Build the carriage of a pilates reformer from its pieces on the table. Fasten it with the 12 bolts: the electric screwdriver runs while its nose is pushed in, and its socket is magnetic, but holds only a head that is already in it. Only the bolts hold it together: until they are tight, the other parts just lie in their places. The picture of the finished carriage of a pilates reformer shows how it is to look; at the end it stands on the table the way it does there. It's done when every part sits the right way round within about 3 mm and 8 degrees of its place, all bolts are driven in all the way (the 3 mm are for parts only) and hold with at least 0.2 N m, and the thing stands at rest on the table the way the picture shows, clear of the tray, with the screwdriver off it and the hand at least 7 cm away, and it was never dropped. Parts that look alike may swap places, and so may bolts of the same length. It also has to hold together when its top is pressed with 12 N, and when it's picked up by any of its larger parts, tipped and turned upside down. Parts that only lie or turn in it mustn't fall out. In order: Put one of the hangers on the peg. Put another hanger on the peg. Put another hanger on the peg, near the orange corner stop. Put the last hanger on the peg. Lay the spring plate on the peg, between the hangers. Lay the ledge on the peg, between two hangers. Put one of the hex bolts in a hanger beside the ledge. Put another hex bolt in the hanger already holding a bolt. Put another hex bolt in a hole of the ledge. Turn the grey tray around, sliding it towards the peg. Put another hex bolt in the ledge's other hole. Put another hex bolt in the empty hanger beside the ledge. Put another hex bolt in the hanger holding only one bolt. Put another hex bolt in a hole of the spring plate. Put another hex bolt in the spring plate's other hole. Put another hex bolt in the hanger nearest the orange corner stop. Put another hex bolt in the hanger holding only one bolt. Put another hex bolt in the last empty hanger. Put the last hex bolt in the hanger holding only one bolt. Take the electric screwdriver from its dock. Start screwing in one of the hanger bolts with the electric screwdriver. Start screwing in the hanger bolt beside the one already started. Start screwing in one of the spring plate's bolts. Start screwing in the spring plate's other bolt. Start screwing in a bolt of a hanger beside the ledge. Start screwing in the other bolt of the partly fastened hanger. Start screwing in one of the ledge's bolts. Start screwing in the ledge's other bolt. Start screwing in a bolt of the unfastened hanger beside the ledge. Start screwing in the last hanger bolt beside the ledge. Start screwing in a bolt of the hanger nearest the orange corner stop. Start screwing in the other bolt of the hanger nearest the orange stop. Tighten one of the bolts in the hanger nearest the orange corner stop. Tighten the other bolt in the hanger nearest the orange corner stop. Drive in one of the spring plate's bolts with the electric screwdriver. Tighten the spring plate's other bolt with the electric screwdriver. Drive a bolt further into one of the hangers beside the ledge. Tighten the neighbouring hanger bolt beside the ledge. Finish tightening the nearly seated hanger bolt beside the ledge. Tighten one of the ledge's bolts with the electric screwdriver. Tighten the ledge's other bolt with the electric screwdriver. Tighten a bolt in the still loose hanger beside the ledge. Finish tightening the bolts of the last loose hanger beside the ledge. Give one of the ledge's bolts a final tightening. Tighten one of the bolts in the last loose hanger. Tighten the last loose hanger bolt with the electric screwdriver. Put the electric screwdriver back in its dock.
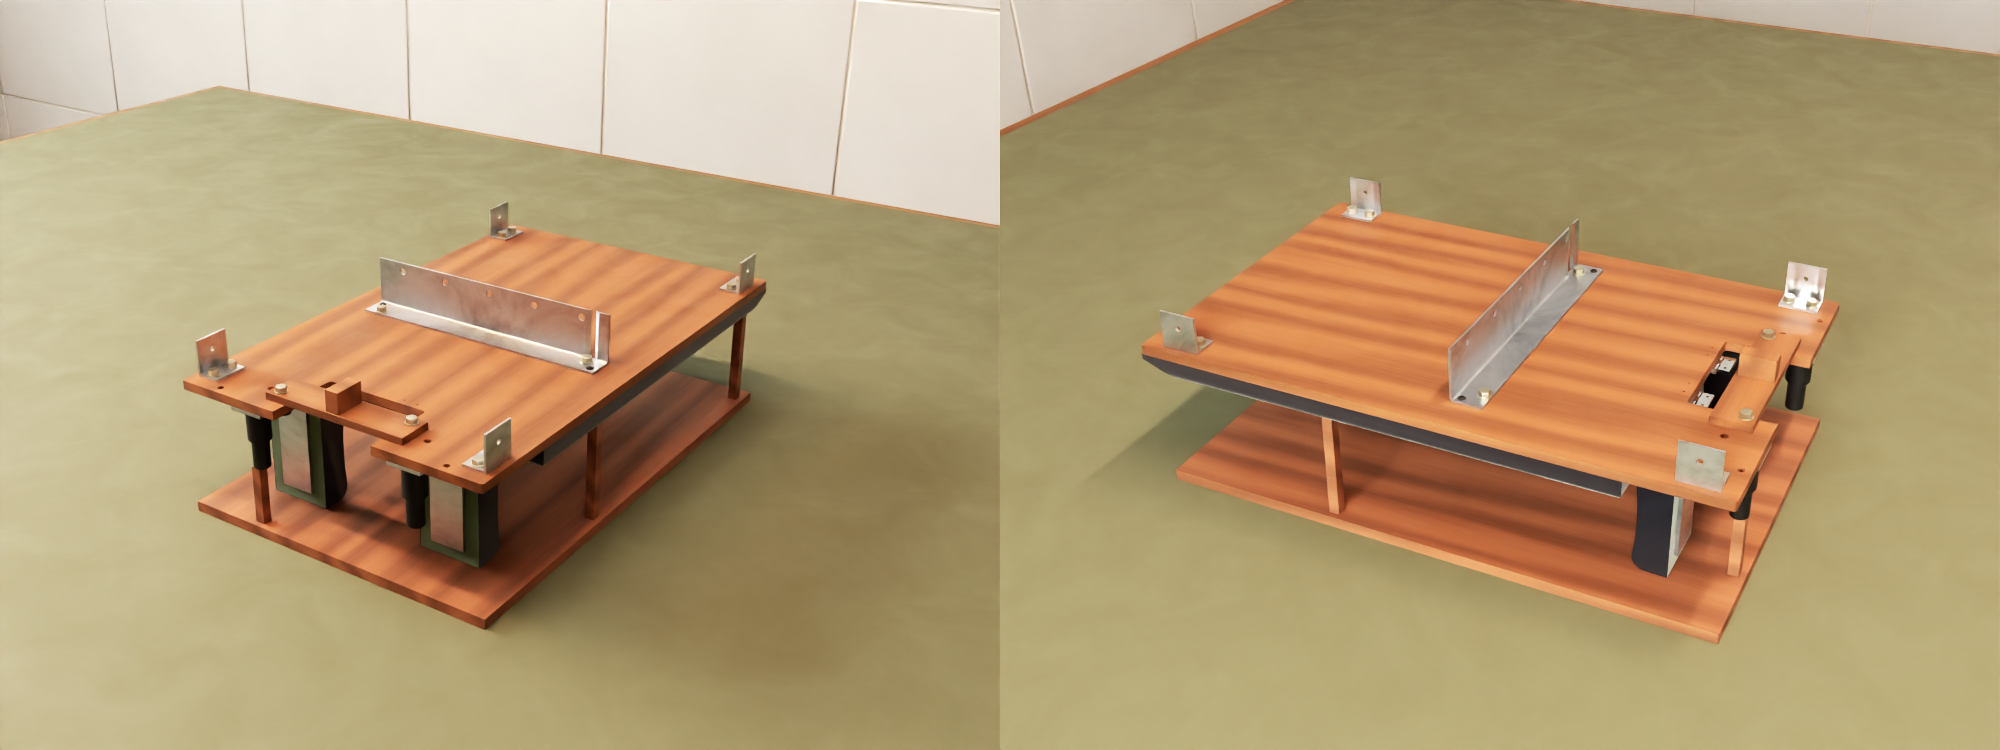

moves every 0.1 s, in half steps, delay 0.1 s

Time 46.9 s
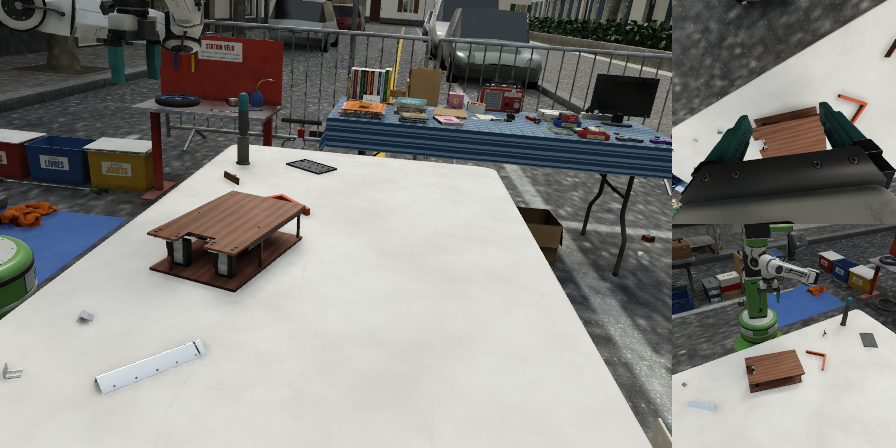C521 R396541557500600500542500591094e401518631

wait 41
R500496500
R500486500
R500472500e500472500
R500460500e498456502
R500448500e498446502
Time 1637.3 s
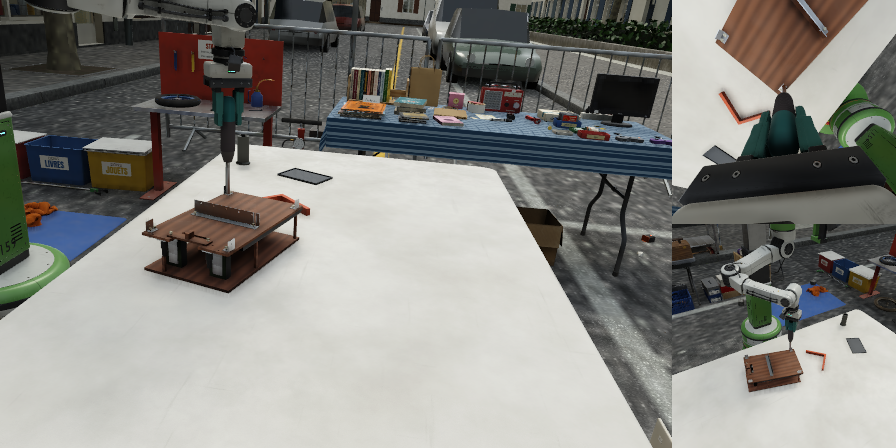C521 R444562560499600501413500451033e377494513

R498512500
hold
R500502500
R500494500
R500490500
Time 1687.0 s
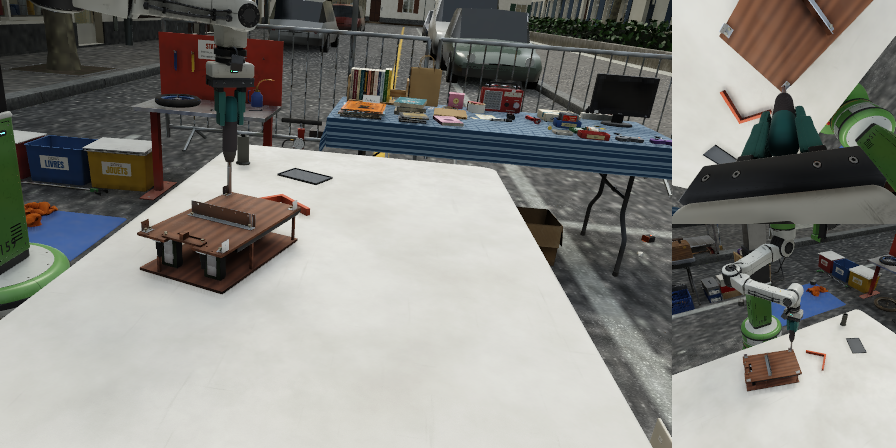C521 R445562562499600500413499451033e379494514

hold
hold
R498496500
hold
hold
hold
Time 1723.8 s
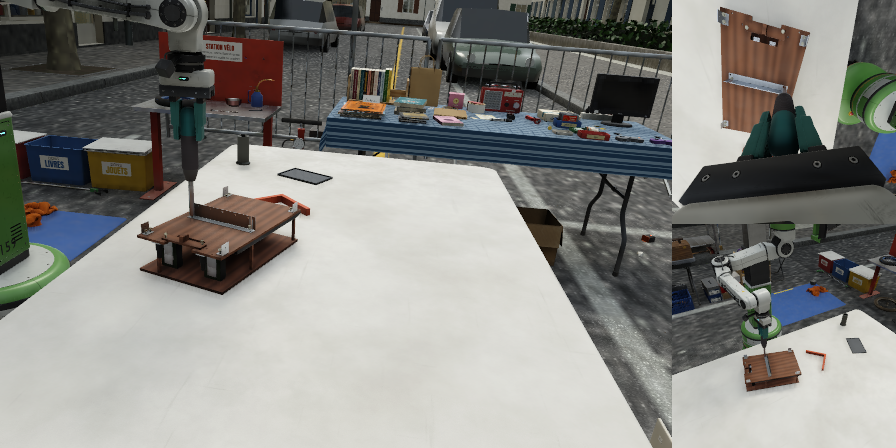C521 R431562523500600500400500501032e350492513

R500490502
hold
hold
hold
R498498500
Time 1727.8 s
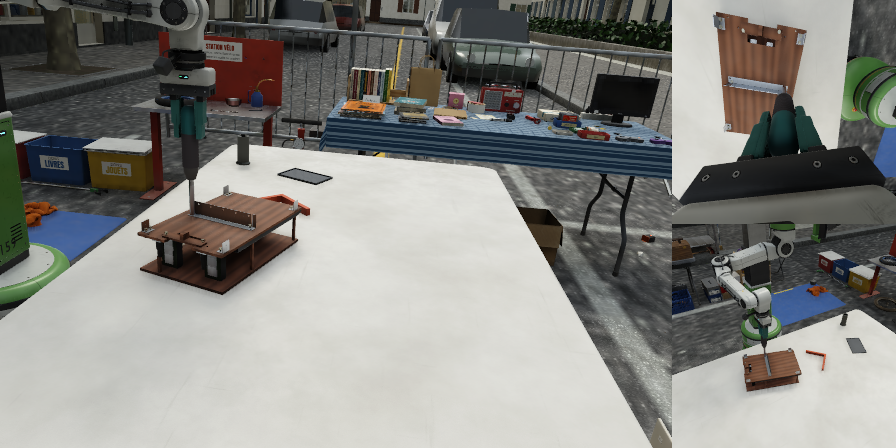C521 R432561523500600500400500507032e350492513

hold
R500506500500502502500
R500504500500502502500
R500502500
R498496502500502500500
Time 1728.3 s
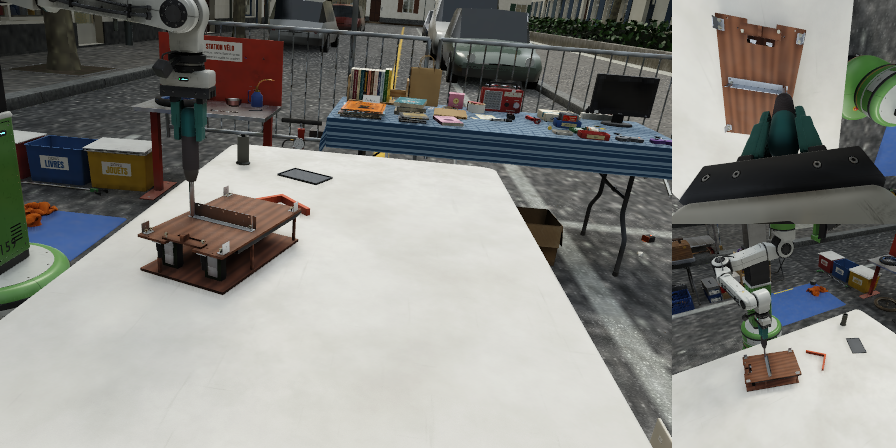C521 R432562523500600500400500509032e350493513

R500492502500504500500
R500494500
hold
R498496502500502502500
hold
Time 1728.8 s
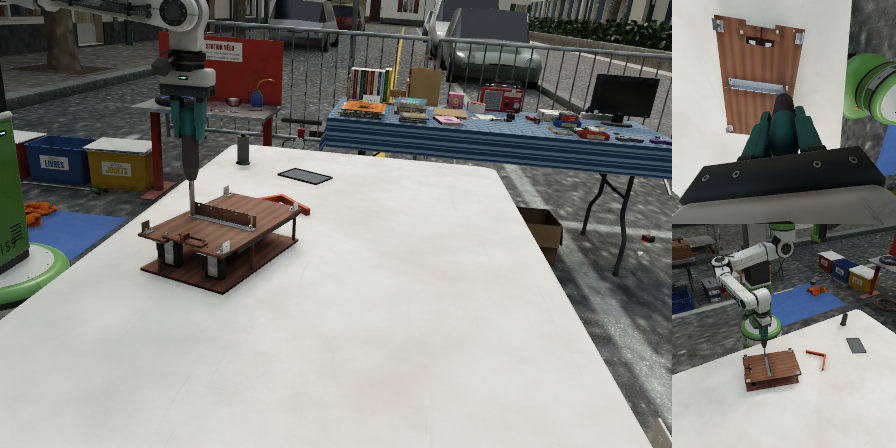C521 R432562523500600500401500510032e350492513

hold
R498498500502502502500
Re500508502
hold
hold
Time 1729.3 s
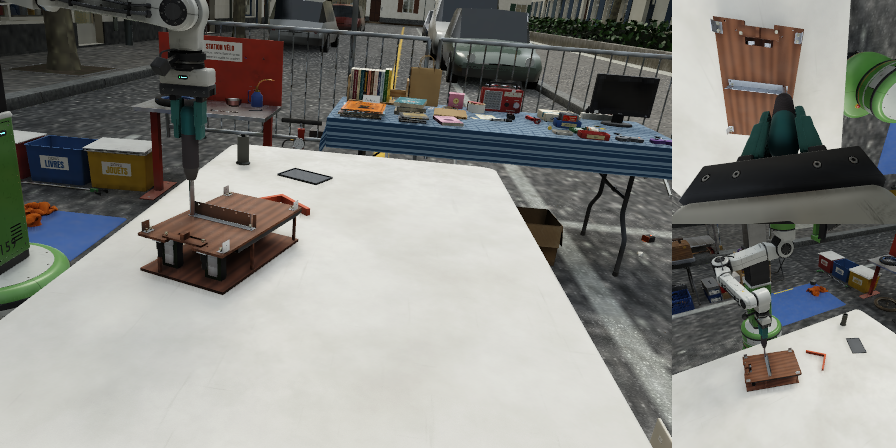C521 R432562523500600500401500512032e350493513

hold
hold
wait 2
R498500502
R498502502500502502500
R498508502
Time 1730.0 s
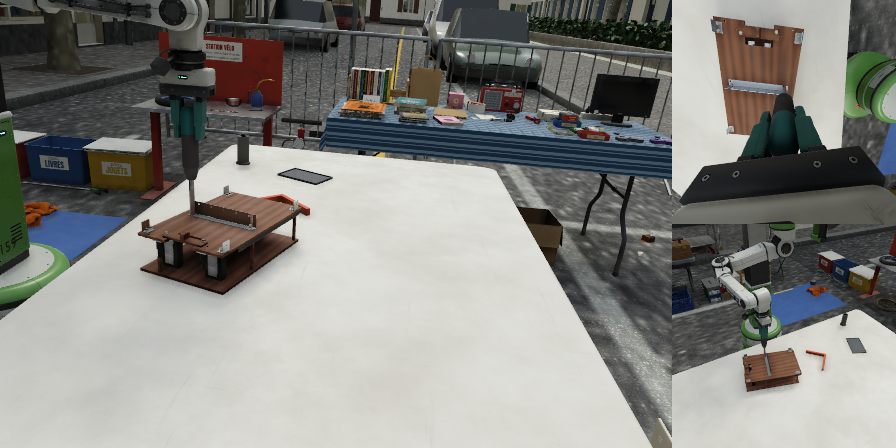C521 R432562523501600500401501512032e350494513

R498510500502502502500
hold
R498504502502502502500
R498498502
R498492502502502502500
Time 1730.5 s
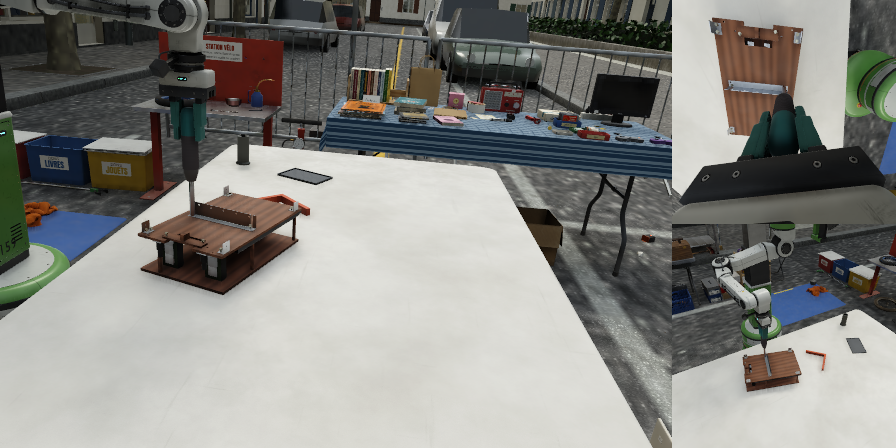C521 R431562523501600500401501514032e349494514

hold
R500494500500502502500
hold
R498496500502502502500
hold
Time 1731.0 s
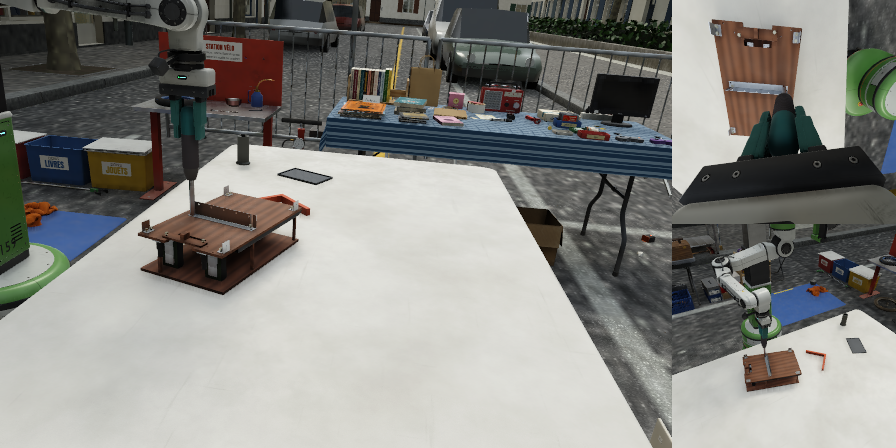C521 R431562523501600500401501515032e350494513

R498496502500502502500
hold
hold
hold
hold
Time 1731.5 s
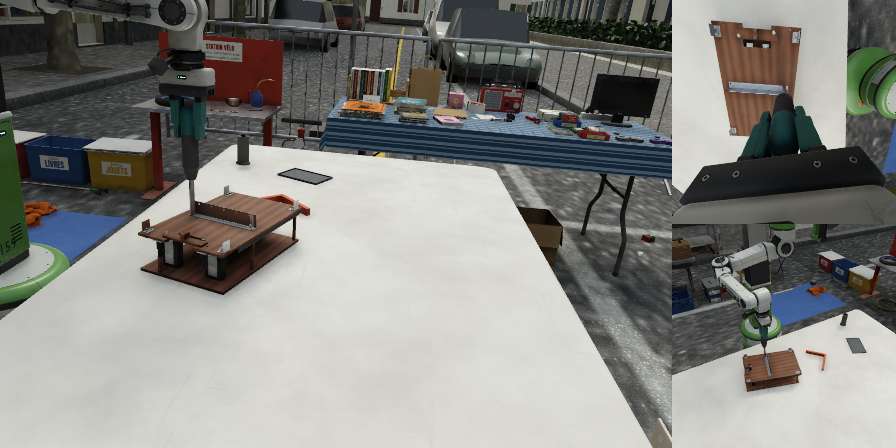C521 R431562523501600500401501517032e349494513

hold
hold
hold
R498498500
R498500500502502502500
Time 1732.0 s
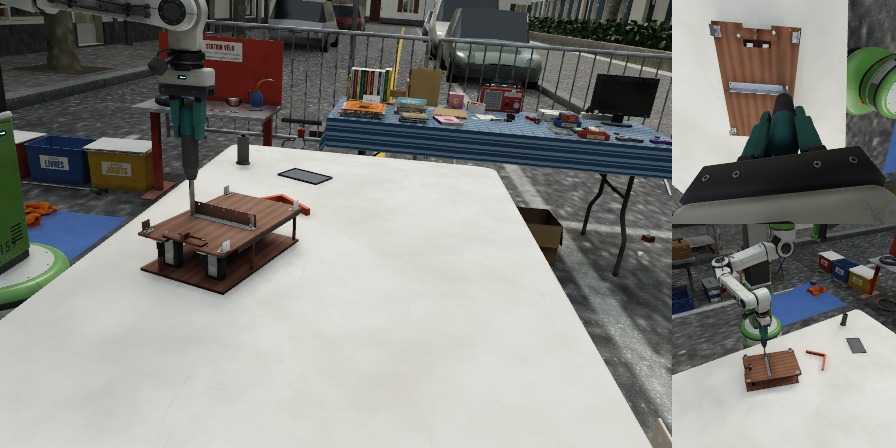C521 R431562523501600500401501517032e349494513

R498504500
R498510502
R498510502500502502500
hold
R498500500501502504500
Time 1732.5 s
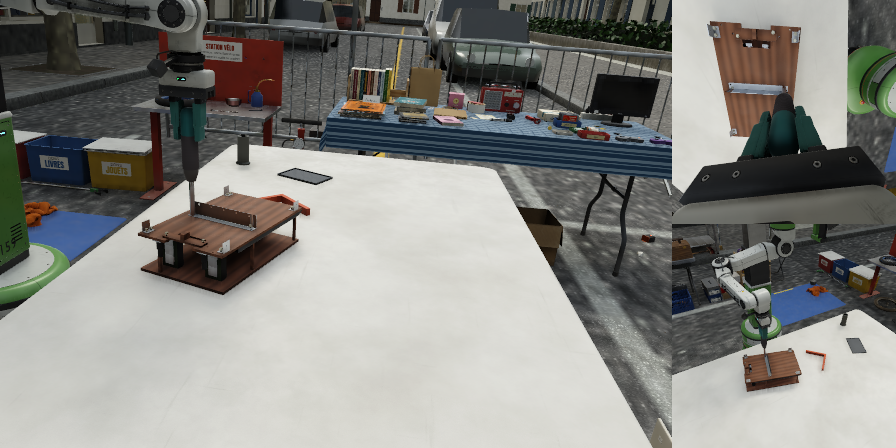C521 R431562523501600500402501518032e349494514

R498494500
R498494502500502502500
R498496502500502502500
hold
R498498502502502502500
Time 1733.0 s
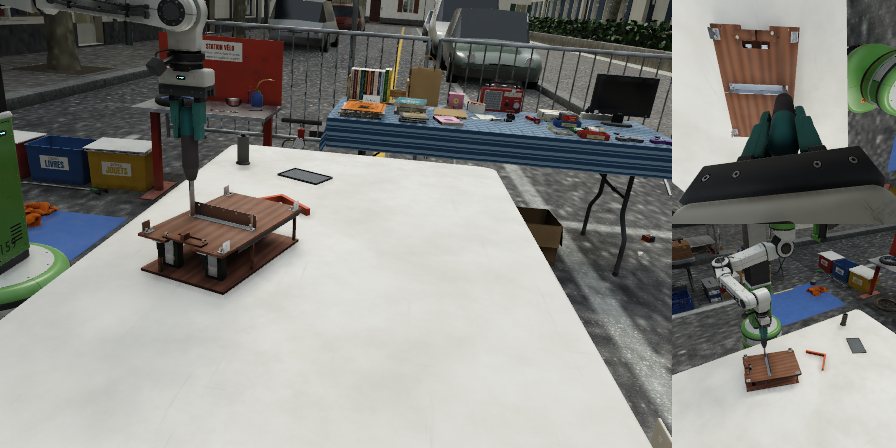C521 R431562523501600500402501520032e349494514

hold
R498500500499502504500
R498500500501502504500
hold
hold
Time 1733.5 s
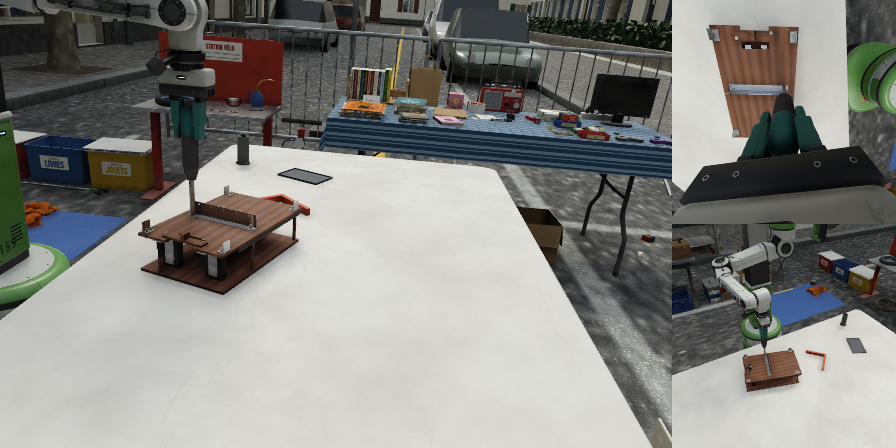C521 R431562523501600500402501521032e349494514

hold
hold
hold
hold
hold
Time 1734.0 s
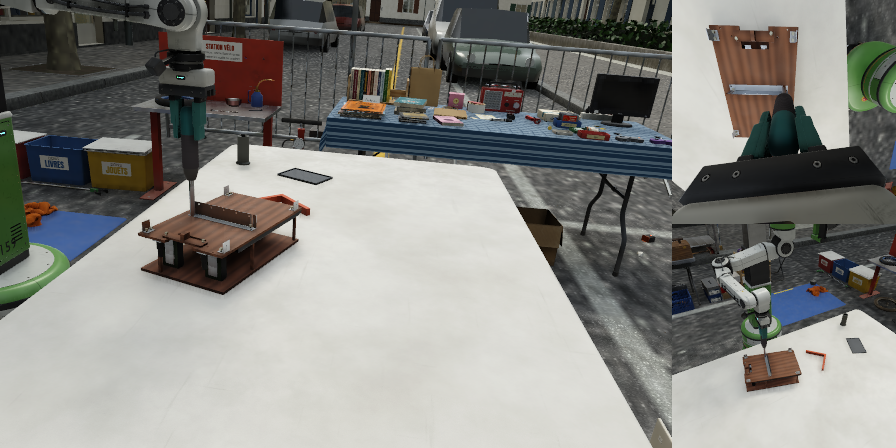C521 R431562523501600500402501522032e349494514

R498500502
R498504502500502502500
R498508502
R498510500501502504500
R500506500501502504500
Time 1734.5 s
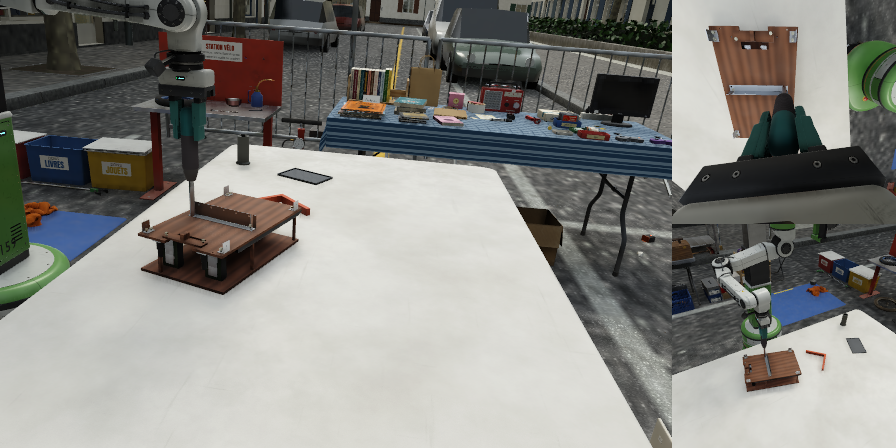C521 R431562523501600500403501522032e349495514

R500502502
R498494502500502502500
R498492502
R498494500502502502500
hold
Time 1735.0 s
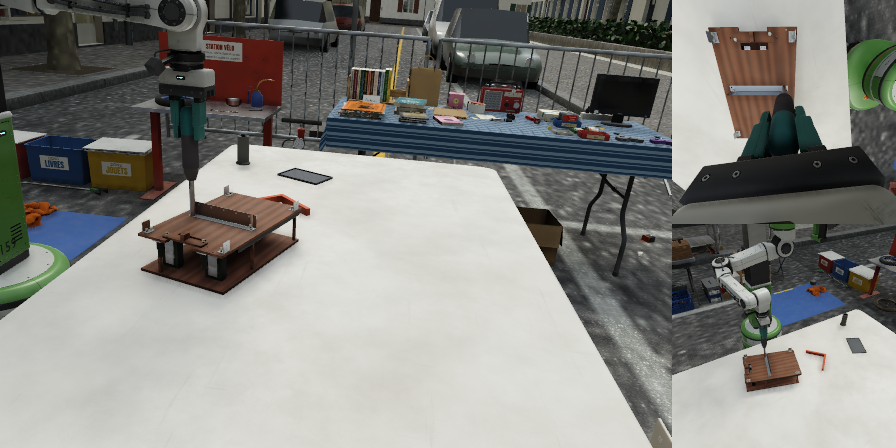C521 R431562523501600500403501524032e349494514

R498496502502502502500
hold
R498498502499502504500
hold
R498498500502502500500
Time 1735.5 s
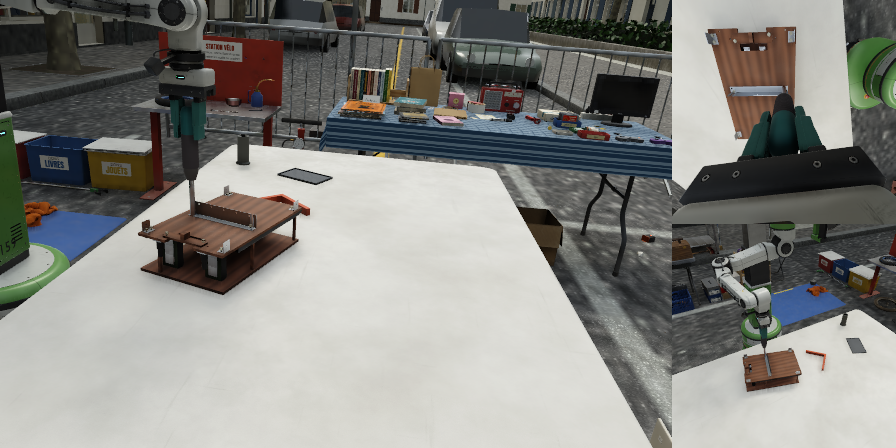C521 R431562523500600499403501526032e350494513

R498500500
R500500502502500502500
hold
hold
hold
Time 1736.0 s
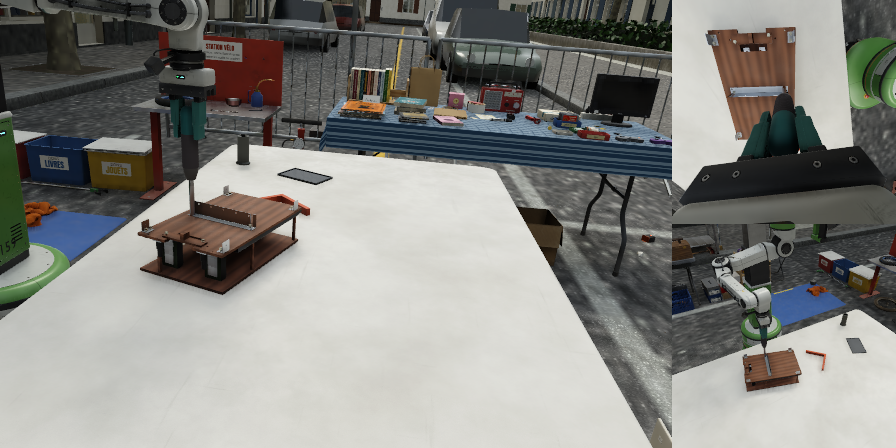C521 R431562523500600499404501526032e350494513

hold
hold
R498500500502502502500
R498504500
R498510500502502502500
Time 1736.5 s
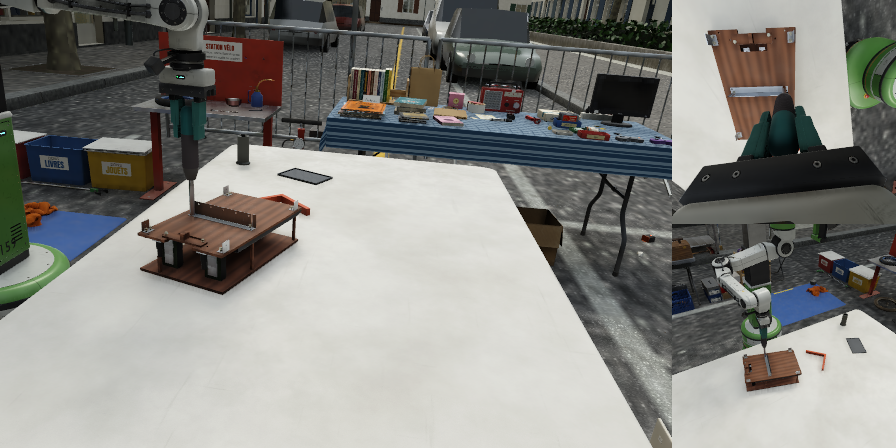C521 R431562523500600499404501526032e350494513

hold
R498506502502502502500
R498498502
R500492500502502502500
R500494500
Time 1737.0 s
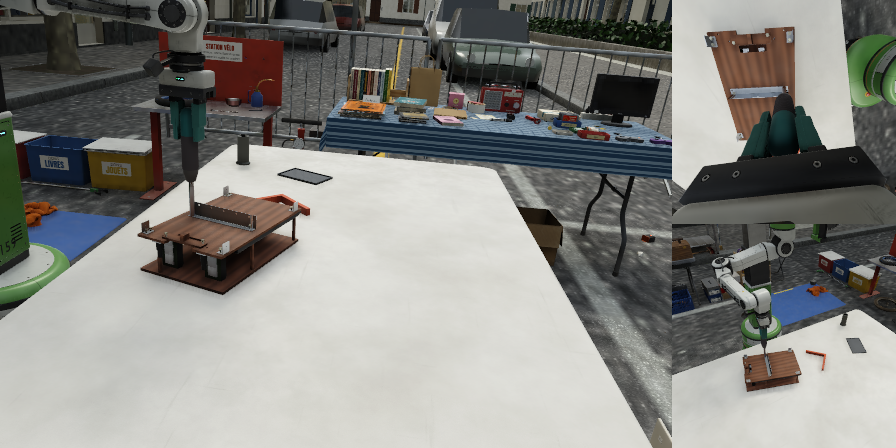C521 R431562523500600500404501528032e349494514

R498494502500502502500
R498496502
R498496500502502502500
R498498500502502502500
hold
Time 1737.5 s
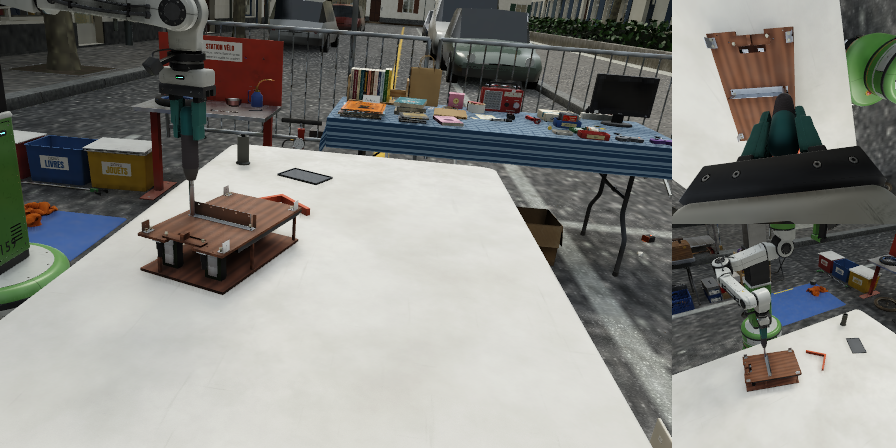C521 R431562523500600500405500530032e349494514

hold
hold
hold
hold
hold
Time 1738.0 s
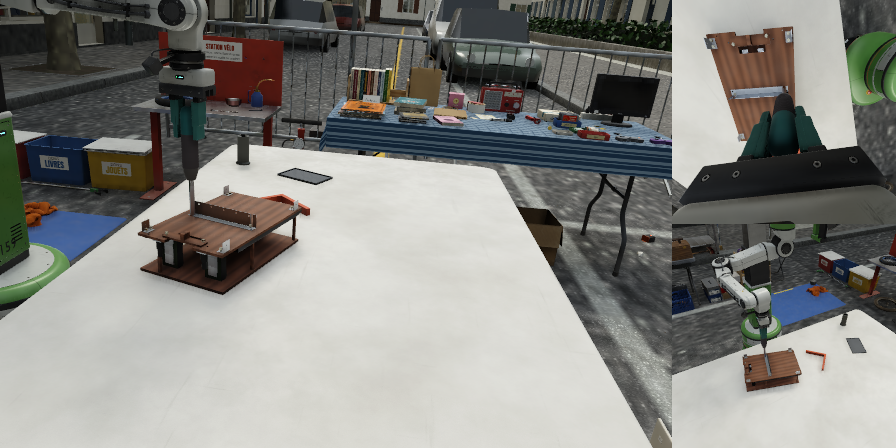C521 R431562523501600500405501531032e349494514

hold
hold
R498500502502502502500
hold
R498504502502502502500
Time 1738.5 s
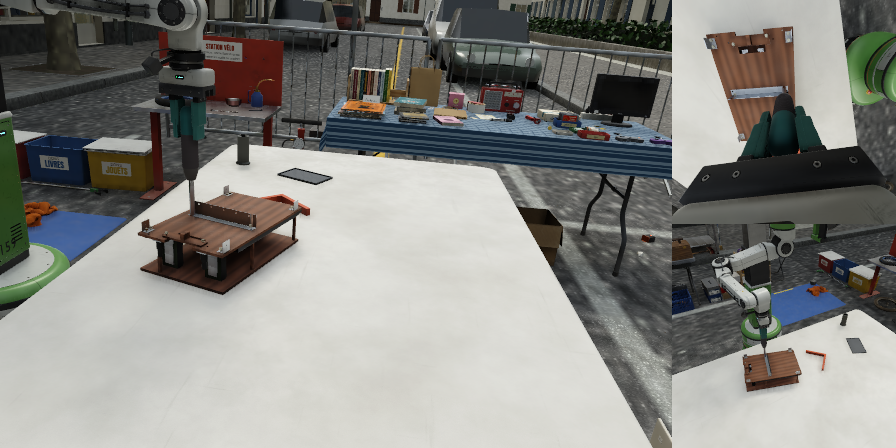C521 R431562523501600500405501531032e349494514

R500508502
R500510502502502502500
hold
R500498500500500500500
hold
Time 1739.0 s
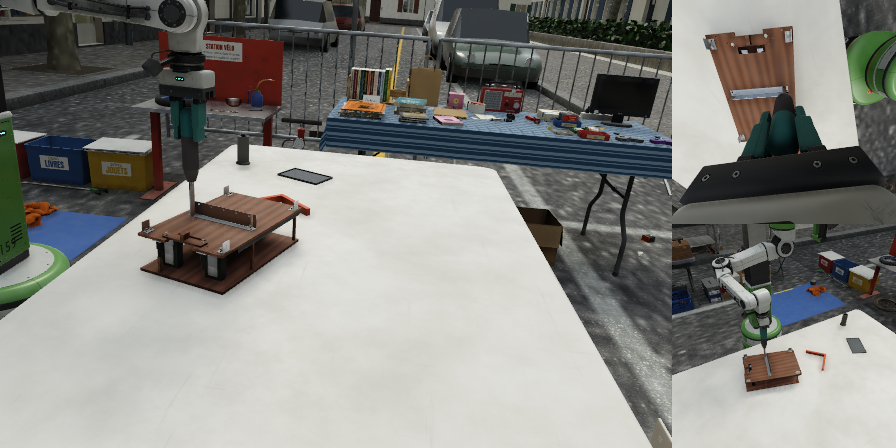C521 R431562523501600500405501532032e349495514

hold
R500500500
hold
hold
hold
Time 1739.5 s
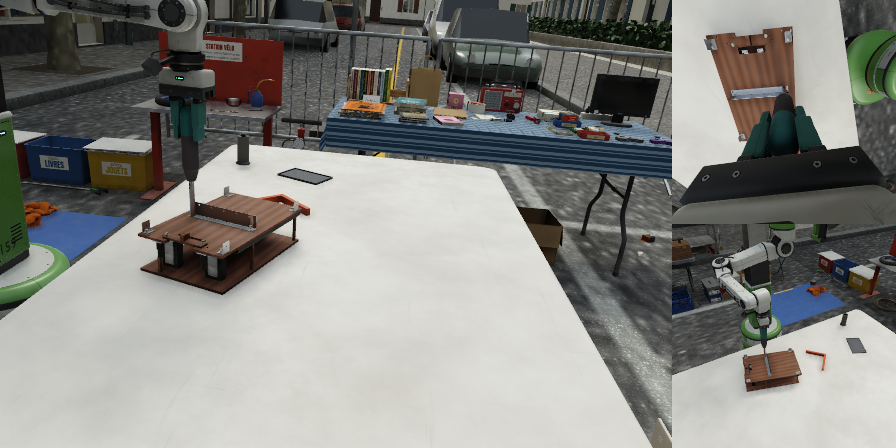C521 R431562523501600500405501532032e349495514

hold
hold
R500498500500494500500
R500496500500490500500
R500494500500492500500
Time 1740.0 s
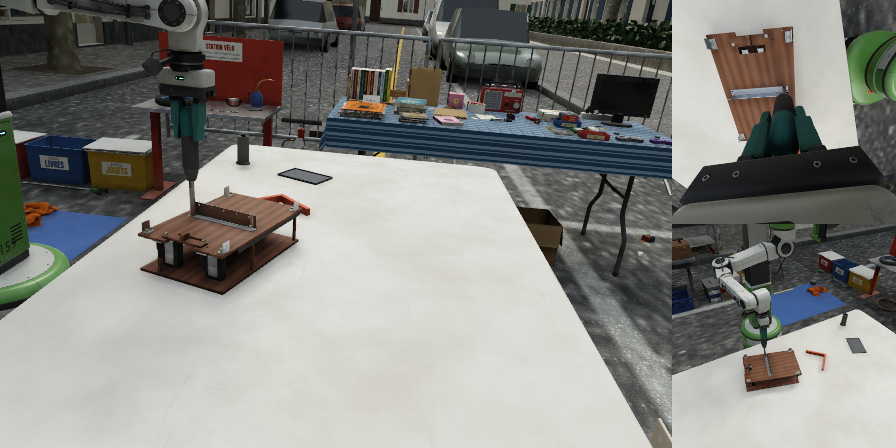C521 R431562523501600500405501531032e349494514

R500492500
R500488500
R498484500
hold
R500496502
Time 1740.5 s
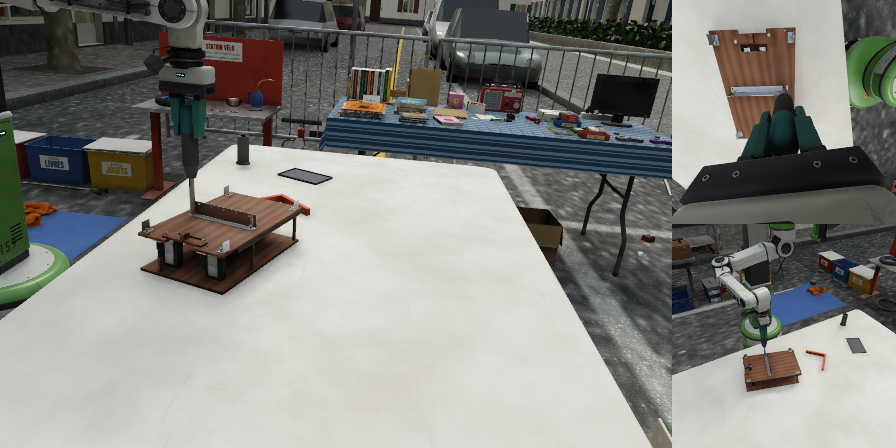C521 R431560523501600500404501527032e349493513

hold
hold
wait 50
R500492498
R498486498
R498476498
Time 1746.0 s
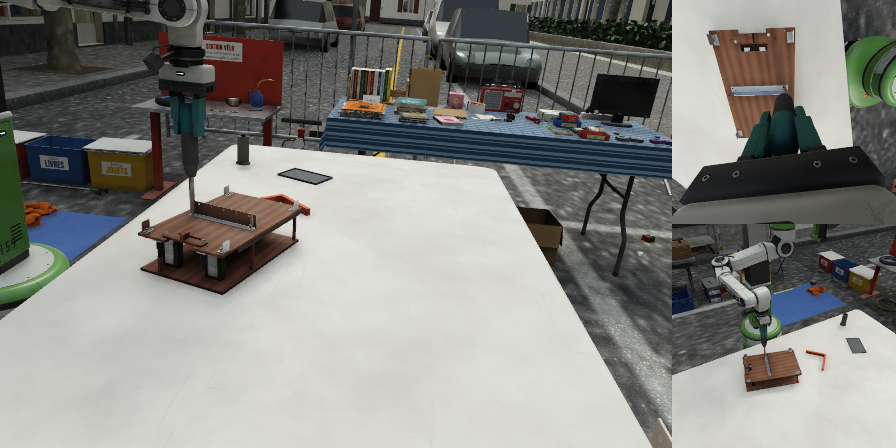C521 R431560523501600500404501527032e349493513

R500466498
R502462498
R505462497500498500500
R517466495500490500500
R536472490500482500500
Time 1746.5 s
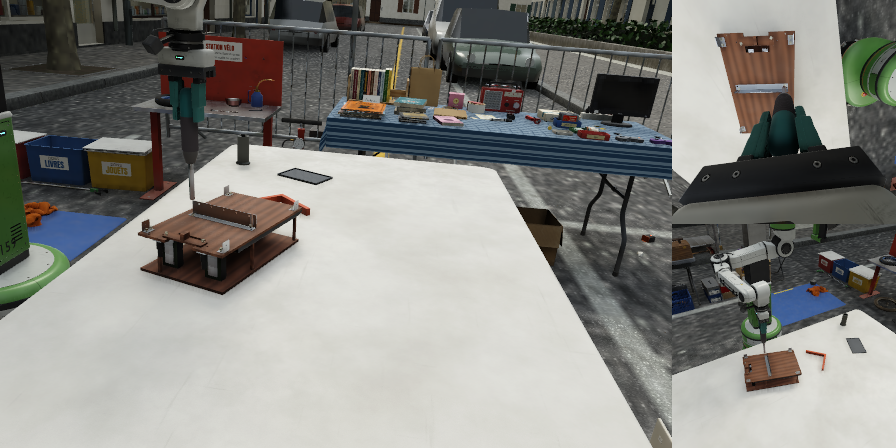C521 R431553522501600500404501527032e349488513

R553482487500476500500
R568490483500470500500
R574498480500466500500
R575506478500464500500
R569512479498466500500
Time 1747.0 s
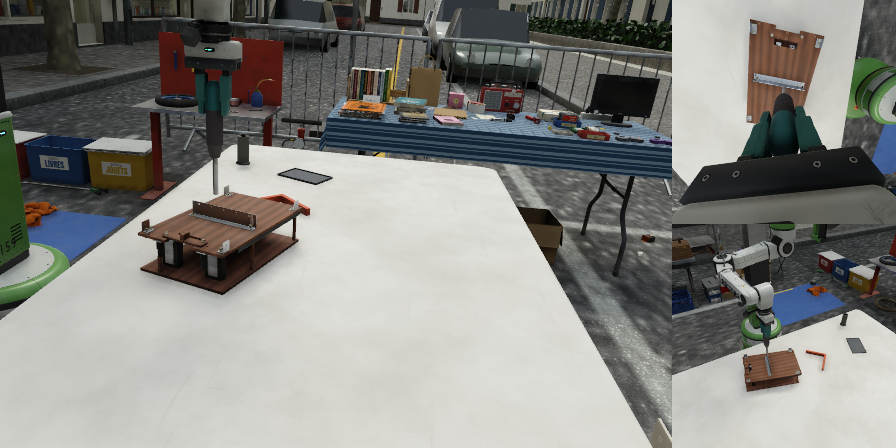C521 R447548518500600500400500502032e364485511

R564518483498468500500
R551520487500474500500
R534518492500484500500
R519510495498492500500
hold
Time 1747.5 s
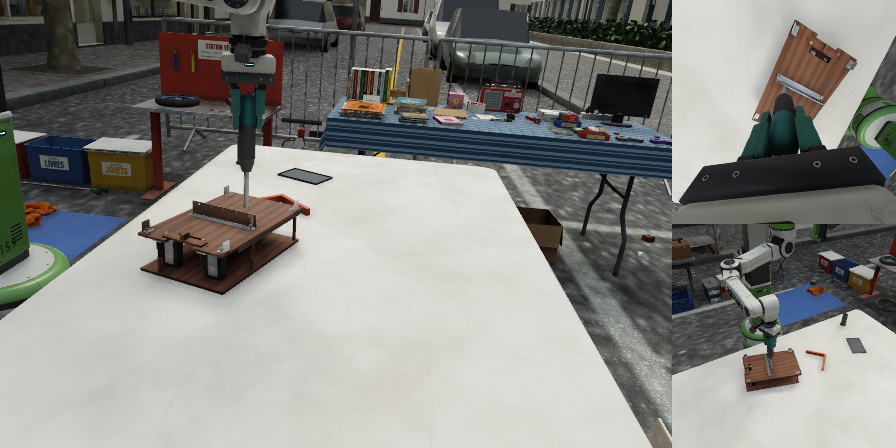C521 R462553514499600500403500477032e380487513

hold
hold
hold
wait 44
R501498494
R503498482
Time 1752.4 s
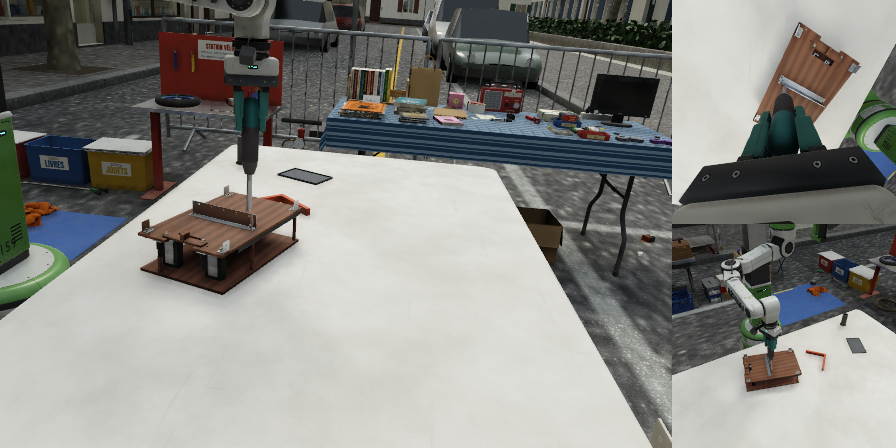C521 R463554513500600500403500476032e381487513

R504500476500500498500
R503508484
R501514496
R500514500
R500514500
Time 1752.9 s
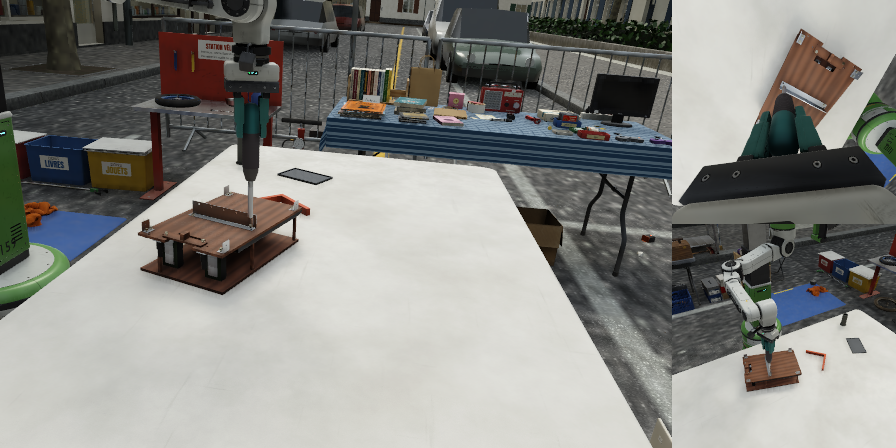C521 R464556510500600500403500476032e381488514

R500514502
R499512504
R500506502
R500502500
R500500500
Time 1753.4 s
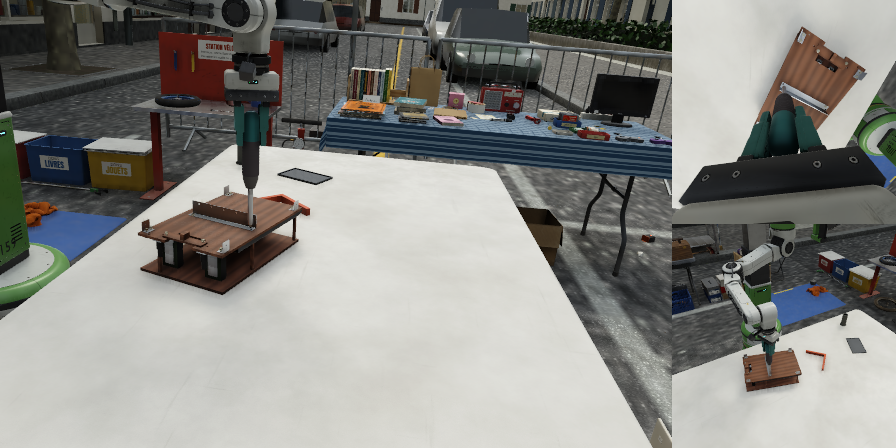C521 R464560510500600500403500476032e382490514

R500500502
hold
R498498500
hold
hold
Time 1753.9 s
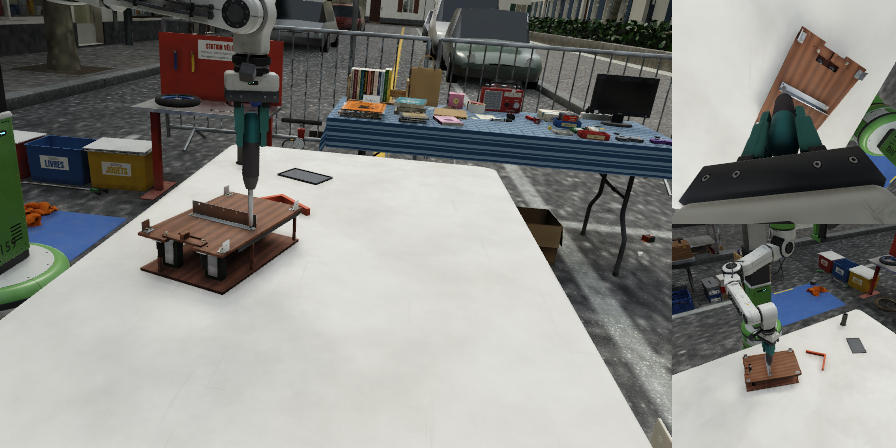C521 R464560510501600500403500476032e382491514

hold
hold
hold
hold
hold
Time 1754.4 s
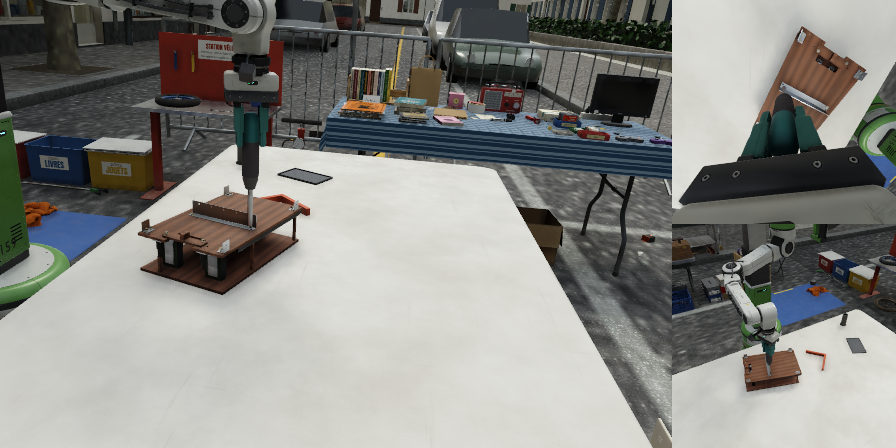C521 R464560510500600500403500476032e381491514

hold
hold
R500498500500502500500
R500500500500530500500
R502500502500568500500
